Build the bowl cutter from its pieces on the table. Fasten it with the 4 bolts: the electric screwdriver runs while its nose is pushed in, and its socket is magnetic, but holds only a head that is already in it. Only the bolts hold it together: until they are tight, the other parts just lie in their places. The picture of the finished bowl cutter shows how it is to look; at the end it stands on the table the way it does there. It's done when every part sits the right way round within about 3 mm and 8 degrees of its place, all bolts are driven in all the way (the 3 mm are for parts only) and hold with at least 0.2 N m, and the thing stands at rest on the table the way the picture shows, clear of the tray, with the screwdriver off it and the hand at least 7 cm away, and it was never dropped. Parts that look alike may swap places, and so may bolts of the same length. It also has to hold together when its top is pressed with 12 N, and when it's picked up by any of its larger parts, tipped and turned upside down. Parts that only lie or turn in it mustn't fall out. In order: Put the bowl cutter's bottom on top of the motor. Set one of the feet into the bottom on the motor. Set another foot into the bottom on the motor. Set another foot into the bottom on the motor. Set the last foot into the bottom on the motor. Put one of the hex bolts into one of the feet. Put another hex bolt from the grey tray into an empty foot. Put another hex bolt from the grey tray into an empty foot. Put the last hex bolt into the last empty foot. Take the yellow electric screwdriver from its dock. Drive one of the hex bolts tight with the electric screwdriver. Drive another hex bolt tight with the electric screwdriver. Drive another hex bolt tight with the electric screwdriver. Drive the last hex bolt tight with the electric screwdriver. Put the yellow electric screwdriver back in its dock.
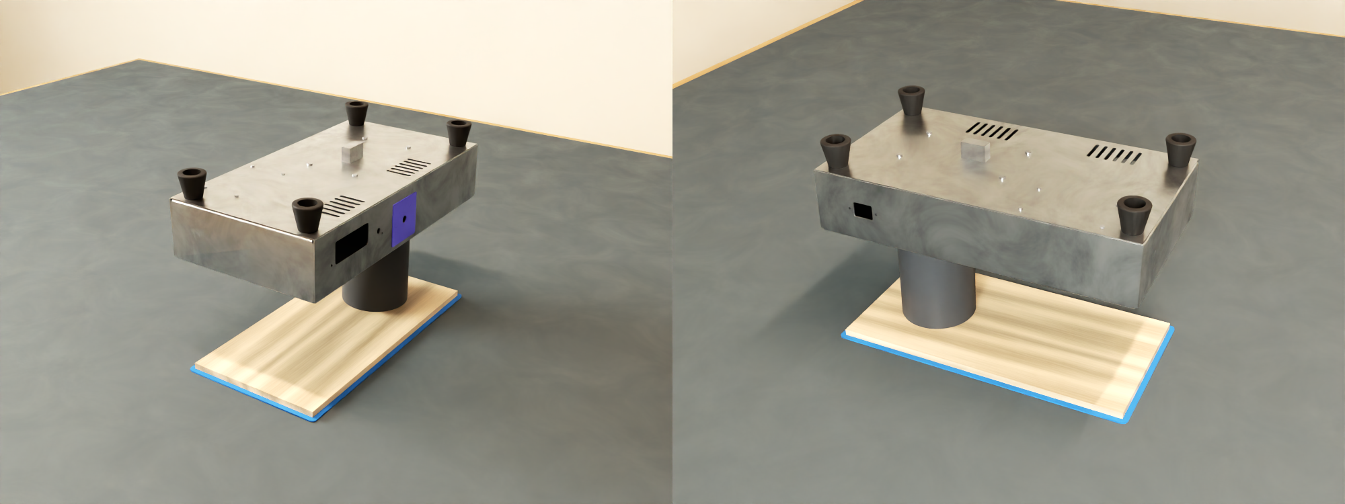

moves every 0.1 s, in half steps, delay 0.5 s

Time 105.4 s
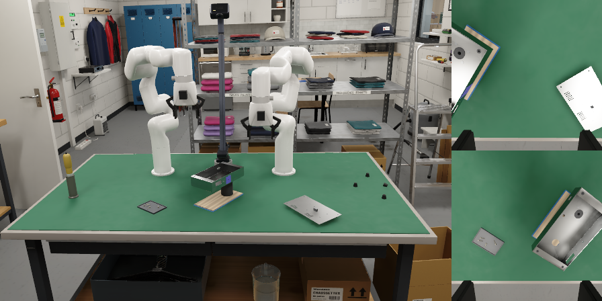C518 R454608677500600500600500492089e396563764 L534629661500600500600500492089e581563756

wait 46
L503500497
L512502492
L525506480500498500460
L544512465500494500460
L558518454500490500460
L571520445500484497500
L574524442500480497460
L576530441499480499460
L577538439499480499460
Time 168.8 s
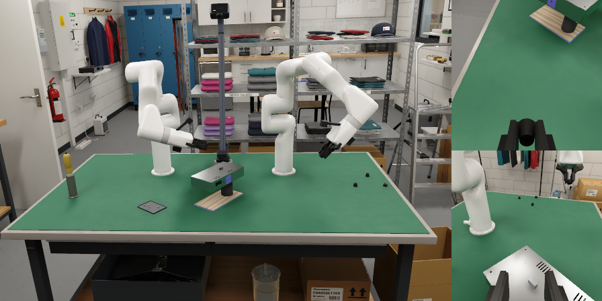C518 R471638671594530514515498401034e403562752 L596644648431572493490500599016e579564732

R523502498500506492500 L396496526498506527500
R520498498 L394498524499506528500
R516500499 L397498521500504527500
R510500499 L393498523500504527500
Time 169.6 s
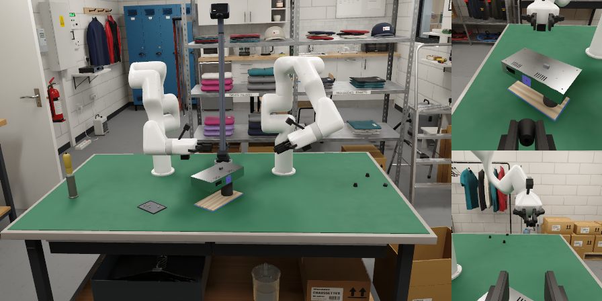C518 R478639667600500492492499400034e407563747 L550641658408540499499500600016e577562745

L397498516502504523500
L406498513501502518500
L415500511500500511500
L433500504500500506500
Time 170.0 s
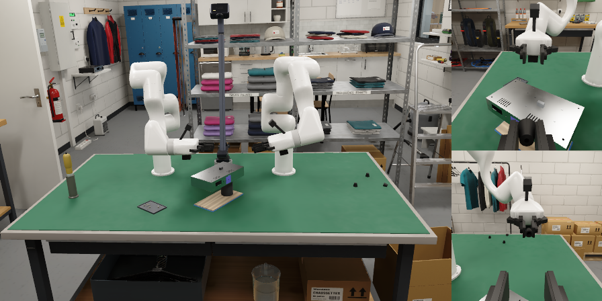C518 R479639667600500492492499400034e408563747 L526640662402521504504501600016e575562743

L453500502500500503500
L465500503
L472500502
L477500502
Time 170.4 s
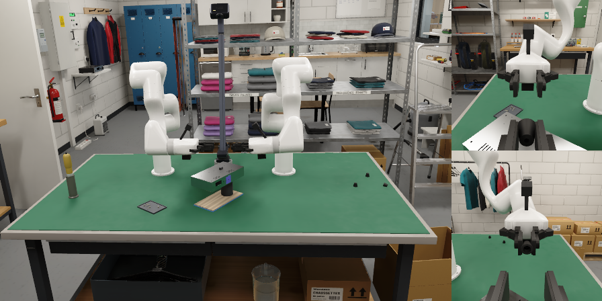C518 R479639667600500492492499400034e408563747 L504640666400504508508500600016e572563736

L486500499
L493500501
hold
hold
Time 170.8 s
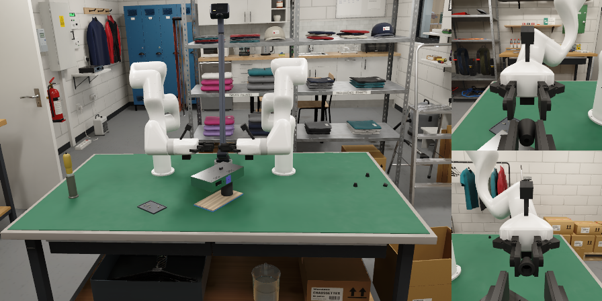C518 R479639667600500492492499400034e408563747 L492640666400501508508501600016e569563734

hold
L500500500
hold
hold
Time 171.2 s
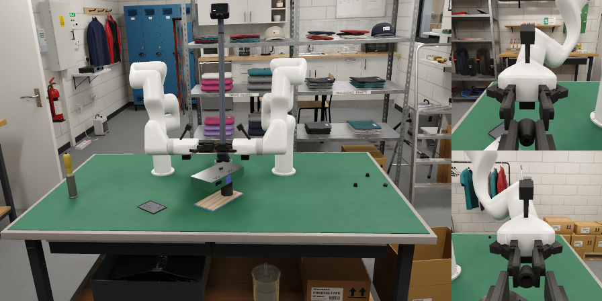C518 R479639667600500492492499400034e408563747 L489640667400501507507501600016e569563734

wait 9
R501502501
R506502500
R511504500
R511502500
R511502500
R507500499
R506500500
hold
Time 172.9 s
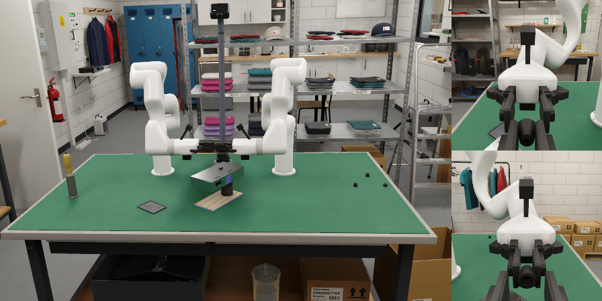C518 R480639667600500492492499400034e408563747 L489640667400501507507501600016e569563734

hold
R500500500500500500478
hold
hold
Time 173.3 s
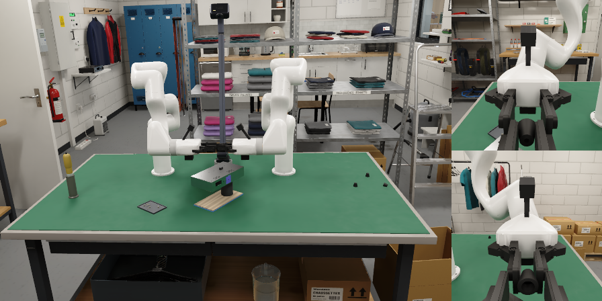C518 R482640667600500492492499400034e409563746 L489640667400501507507501600016e569563734

R503498500
hold
hold
R501500501500500500492
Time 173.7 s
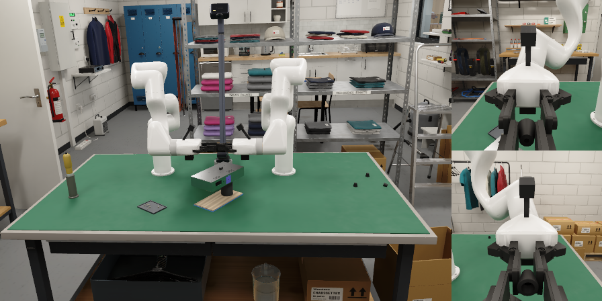C518 R482640667600500492492499400030e409563746 L489640667400501507508501600016e569563734

hold
hold
hold
hold
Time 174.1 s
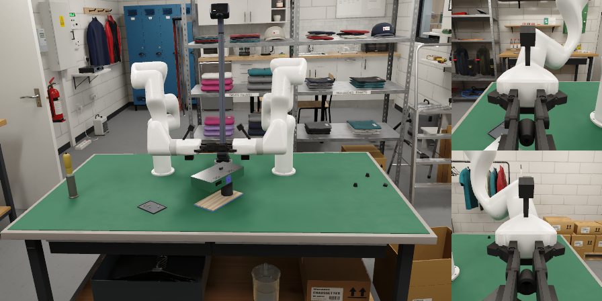C518 R482640667600500491491499400018e409563746 L489640667400501508508501600016e569563734

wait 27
L499500499500500500515
L499500499500500500514
hold
hold
hold
hold
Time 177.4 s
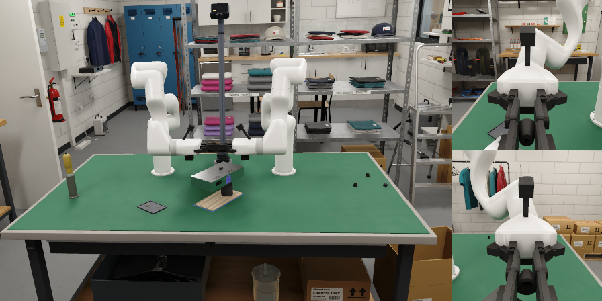C518 R482640667600500491491499400018e409563746 L489640667400501508508501600016e569563734

R499498499 L501500501
R490498501 L514500501
R477500502500500503500 L531500498
R466504502501500513500 L560500494500498497500
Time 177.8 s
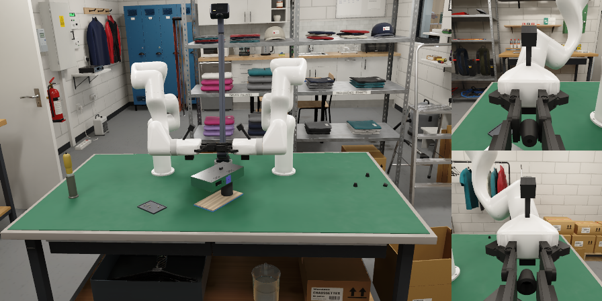C518 R482640668600500492492499400018e409563746 L489640667400501508508501600030e569563734

R462502500502500523500 L581500493500498494504
R466502496503500533500 L598498494500498489500
R475504493504500537500 L603500497499498482500
R478502491503500538500 L608502496497496476500
R478504488503500538500 L608504499498494472500
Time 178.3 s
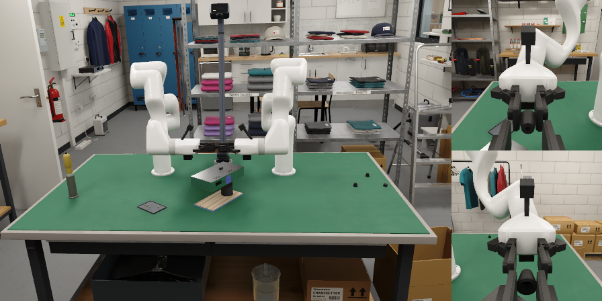C518 R480640668600501491491499400018e408563747 L492640667400501508508501600030e569563735

R479504486504500540500 L609504500500494470500e522502556
R482504487504500540500 L606502503500496470500
R482504484503500538500 L607502504500494470500
R484508482503500538500 L607502507500494467500
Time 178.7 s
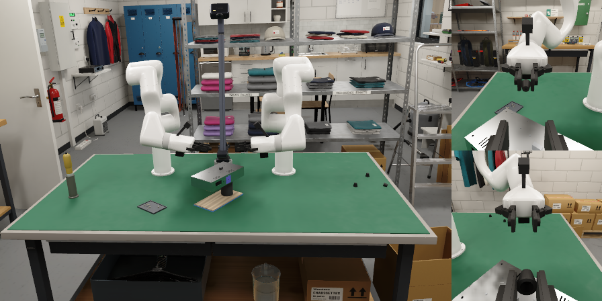C518 R473640667597522492492499400018e401562756 L512640666401510505505500600034e574562741

R485510481503500538500 L611504509500494467500
R487512482504500537500 L611504509501494469500
R489514483504500537500 L611506511503494470500
R489516483503500538500 L611504514503496468500
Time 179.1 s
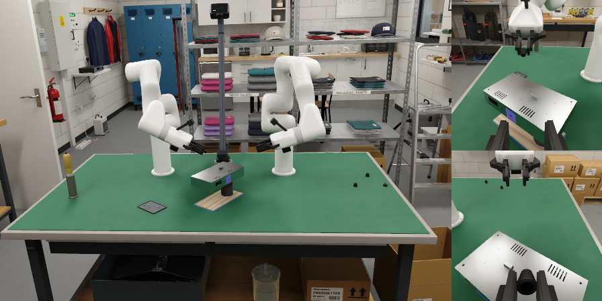C518 R468641664587549493492499400018e398562762 L535641666405530500500500600034e578562753

R492518486503500538500 L613506519503494468500
R491518487503500538500 L608506520503494470500
R492522491503500538500 L610510521504494469500
R492524491503500538500 L608514523506494468500
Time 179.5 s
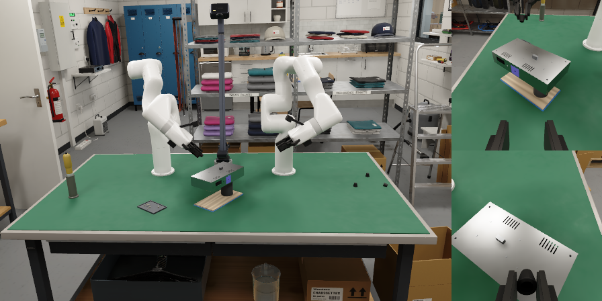C518 R465643660570572494492499400018e401562761 L559642669414551495495500600034e578564761

R493524493504500537500 L607518524504494469500
R496524496504500537500 L609520524504494469500
R496524498504500537500 L607524527506494468500
R496524498503500535500 L602528525504494469500
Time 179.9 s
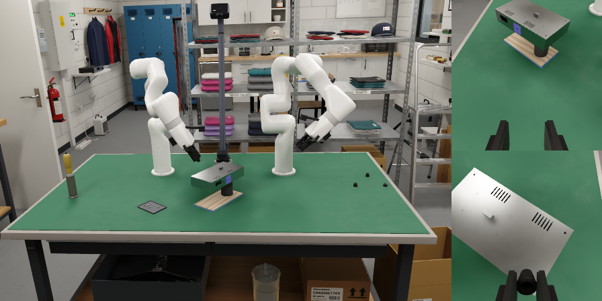C518 R463647657547588496493499400018e405562757 L582643673427568492490500600034e577564764

R497524497502500528500 L604534527504494469500
R499524499502500517500 L597542525507494469500
R500520500 L595554526507492469500
R501516501 L588564525506492468500
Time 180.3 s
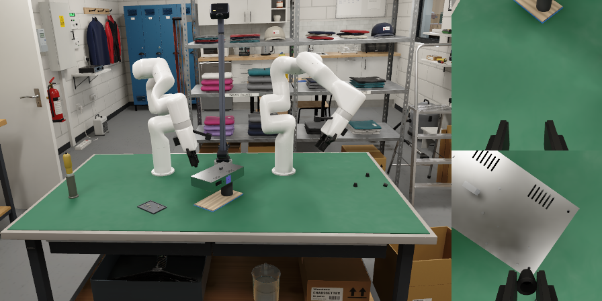C518 R461652655520598498493499400018e409562751 L606647679445583492485500599034e576564763

R500512500 L577576524506494468500
R500508500 L562584519507494469500
R500504500 L549592515507494472500
L539598510505494476500
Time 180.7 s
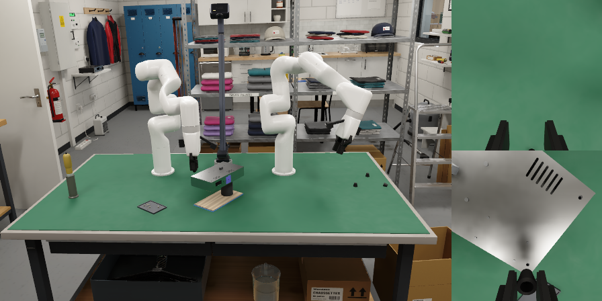C518 R460658655500600500493500400018e414563746 L627654685465593493481500598034e576563759

L524590508503496483500
L514574503502498487500
L506554500
L500538500
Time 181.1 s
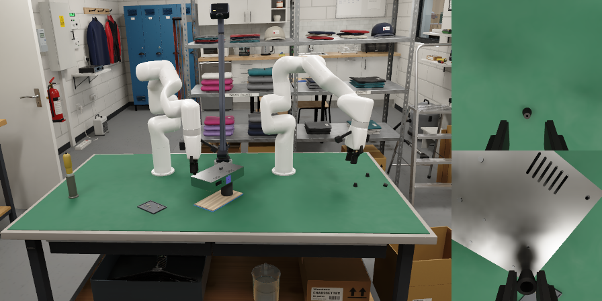C518 R460660655500600500493500400018e415564745 L644670690486599497475499597034e578562752

L501524499
L500518500500500497500
L500510500
hold
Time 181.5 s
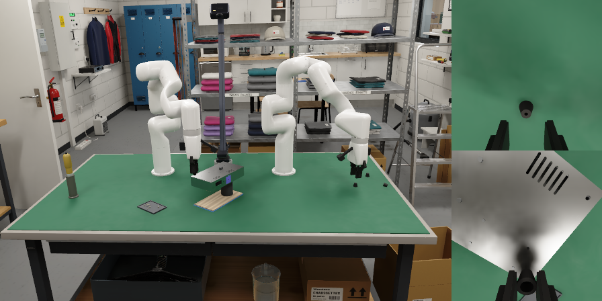C518 R460660655500600500493500400018e414564745 L650687692497600500472499596034e583563737

hold
hold
hold
hold
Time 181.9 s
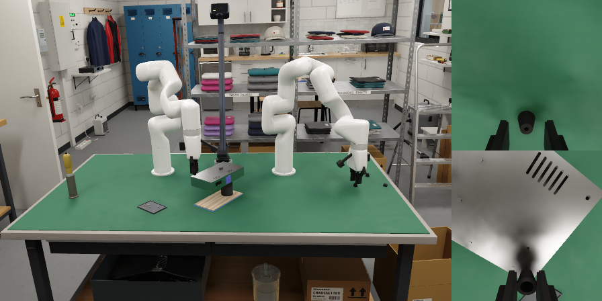C518 R460660655500600500493500400018e414564745 L651695692500600501472499596034e584565731

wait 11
L500506500
L500510500
L499512499
L501508499
L500506500
L500504500
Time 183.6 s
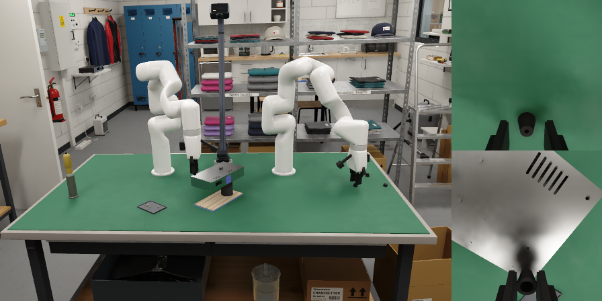C518 R460660655500600500493500400018e414564745 L651695692500600501472500596034e584565731

hold
hold
L501500501500500500476
hold
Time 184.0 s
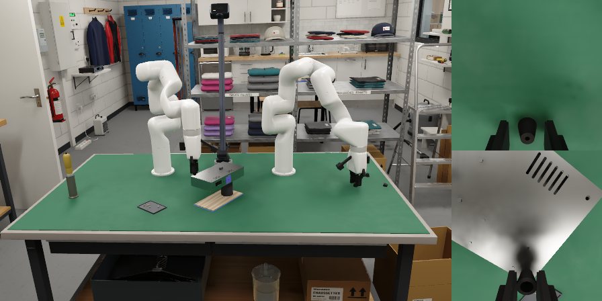C518 R460660655500600500493500400018e414564745 L651698692500600501472499596034e585565728

L500500500
hold
hold
hold
hold
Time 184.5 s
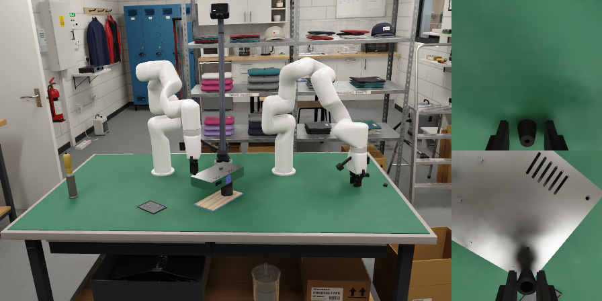C518 R460660655500600500493500400018e414564745 L651698692500600501473499596034e585566728

hold
L500500500499500501493
hold
hold
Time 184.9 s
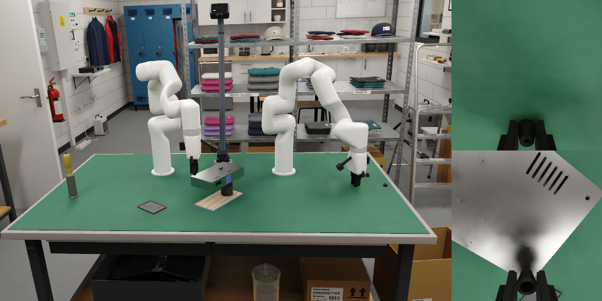C518 R460660655500600500493500400018e414564745 L651698692500600501472499596016e585566728

hold
hold
hold
hold
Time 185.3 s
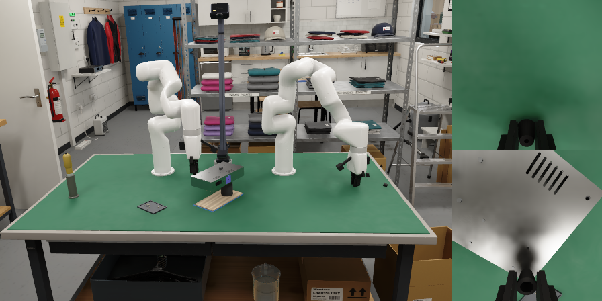C518 R460660655500600500493500400018e414564745 L650698692500600500472500596016e585566728

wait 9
R500502500
hold
hold
hold
R500502500
hold
R497502500
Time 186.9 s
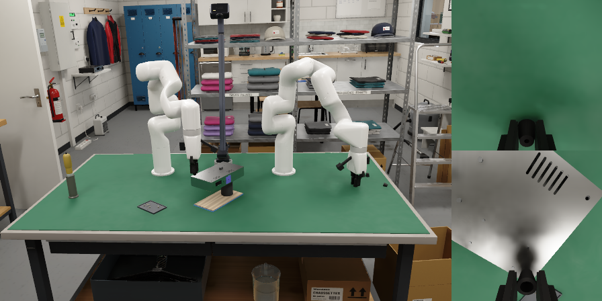C518 R460661655500600500493500400018e415564745 L651698692500600500473500596016e585566728

R499502499
R499502499
R500502500
R500502500
R500502500
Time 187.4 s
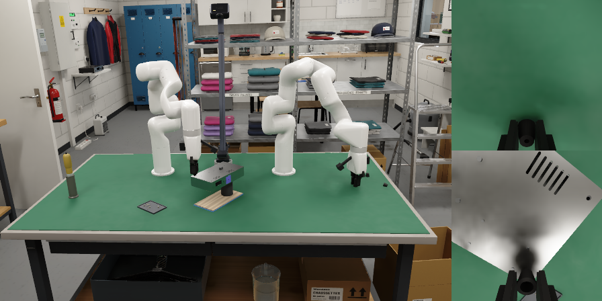C518 R460661655500600500493500400018e415564745 L651698692500600500473500596016e585566728

hold
R500502500
R499502499
hold
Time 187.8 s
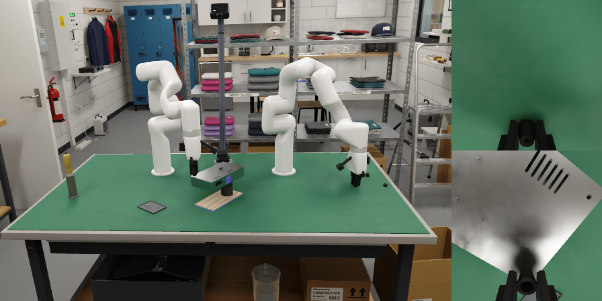C518 R460661655500600500493500400018e415564744 L651698692500600500473500596016e585566728

R499502499
hold
hold
hold
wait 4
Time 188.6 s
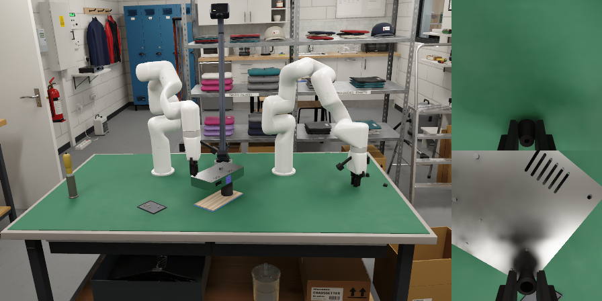C518 R460662655500600500493500400018e415564744 L651698692500600500473500596016e585566728

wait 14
R500502500499500501515
hold
hold
R500502500
hold
hold
R500492500 L500492500
R500482500 L500480500
R501470499499500493500 L500456500
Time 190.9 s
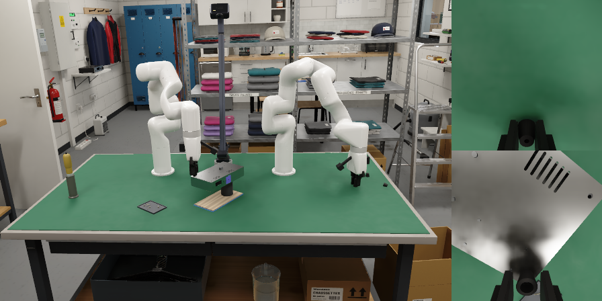C518 R460662655499600499493499400030e415564744 L651698692500600500473500596016e585566728

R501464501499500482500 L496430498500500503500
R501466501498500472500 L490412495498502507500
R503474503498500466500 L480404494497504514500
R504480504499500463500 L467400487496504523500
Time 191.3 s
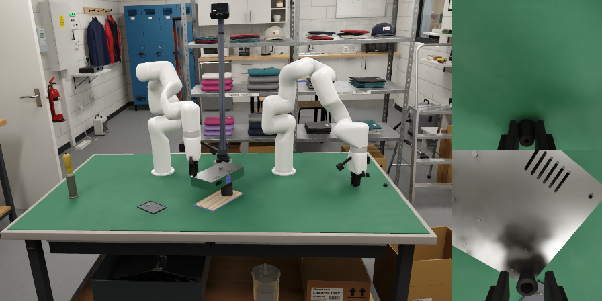C518 R460662655499600499493499400033e415564744 L650698692500600500473500596016e585565728

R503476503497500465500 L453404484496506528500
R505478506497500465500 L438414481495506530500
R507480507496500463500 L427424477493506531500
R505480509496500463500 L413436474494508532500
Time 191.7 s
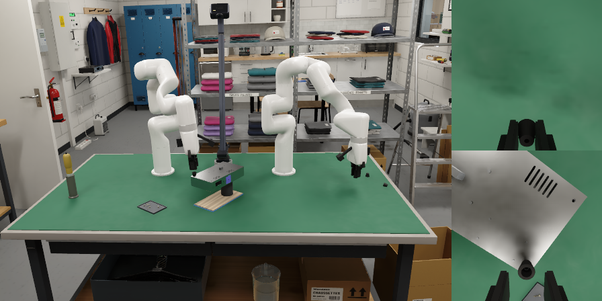C518 R460655655512599498493499400033e411563749 L649684691498600499473500596017e581563743

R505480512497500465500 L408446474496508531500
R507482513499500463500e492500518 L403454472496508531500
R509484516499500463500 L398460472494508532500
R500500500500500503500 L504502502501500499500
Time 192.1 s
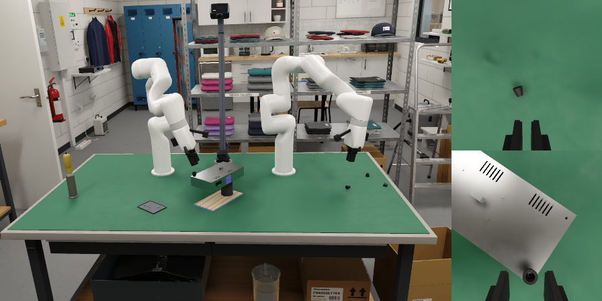C518 R462650656537593497493500400033e407562755 L640664688481598495477501597008e577563756

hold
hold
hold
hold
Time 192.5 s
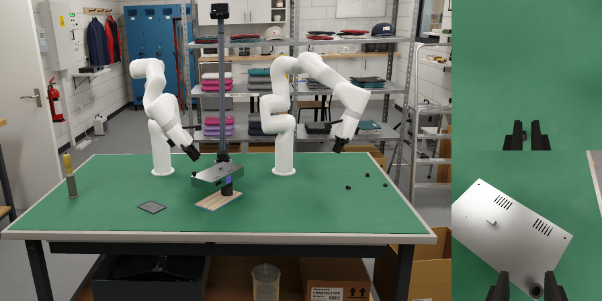C518 R463646658558581495492499400033e404562759 L623652683462592493481500598008e576564762

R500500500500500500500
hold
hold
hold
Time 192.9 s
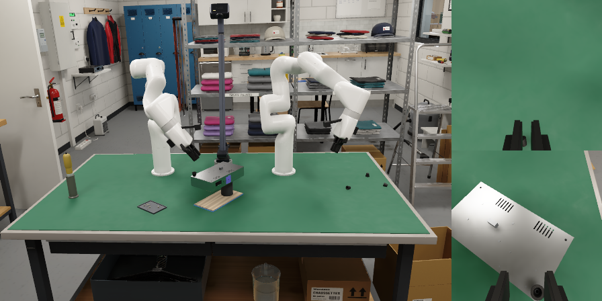C518 R462646658561579495492499400033e404562759 L621652683460592493482500598008e576564762

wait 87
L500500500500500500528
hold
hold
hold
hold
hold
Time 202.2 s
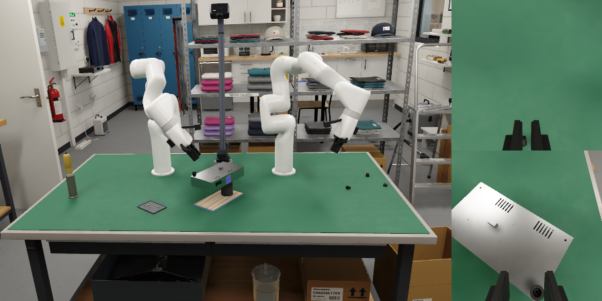C518 R463646658561579495492499400033e404562759 L621652683460592493482500598008e576564762

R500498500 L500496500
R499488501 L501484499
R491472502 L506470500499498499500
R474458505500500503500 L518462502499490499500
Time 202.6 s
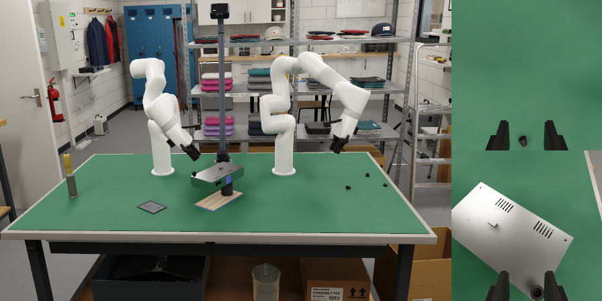C518 R463646658561579495492499400033e404562759 L621652683460592493482500598037e576564762

R456456511 L532466503500482497500
R431462517501500504500 L541476503502474496500
R413476523503500506500 L544488503503466494500
R401490526503500506500 L544498503505464493500
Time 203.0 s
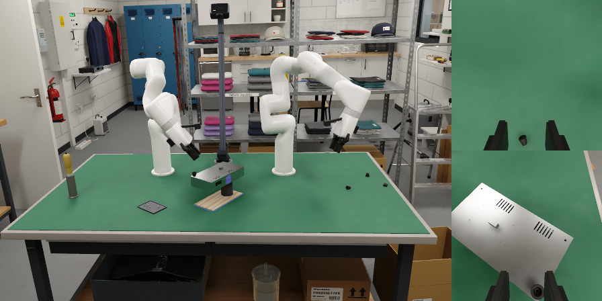C518 R463644658561579495492499400034e404562760 L621649682461592493482500598036e576564762

R403500527501498507500 L542502504503464492500
R401508529502498509500 L542504504503464492500
R398510529504500507500e488506522 L542504504505464493500
R398514529504500507500 L541508503505464493500
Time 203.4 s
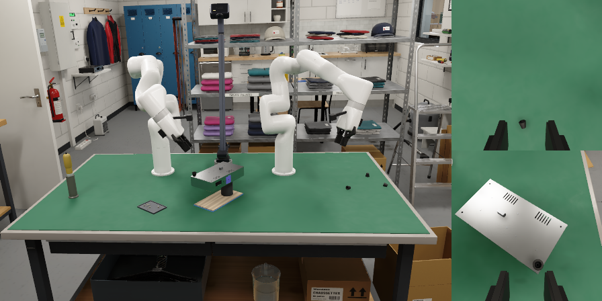C518 R451635661558581495492499400033e401562767 L628643683465593487466500594036e575564764

R404514526501500507500 L544510503505464493500
R417514522503500506500 L542512504506464495500
R433512519 L542512504506464495500
R457508512501498504500 L541512506506464495500
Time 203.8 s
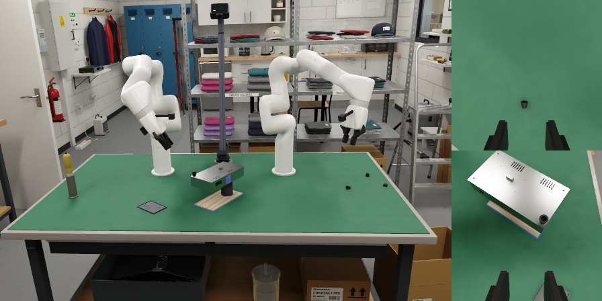C518 R429635667554584495492499400033e398564775 L638643684474595481442500581036e574564764

R474504507 L539514504506464495500
R489502502 L539516504506462495500
R496500501 L539518504507464496500
L537518504507464496500
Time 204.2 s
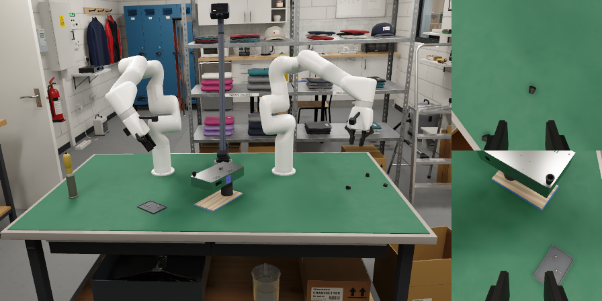C518 R410638672551586496492500400033e397565778 L647646685483596480422499562036e574563761

L535520503507464496500
L538522506509464498500
L534524504509464498500
L535522503507464499500
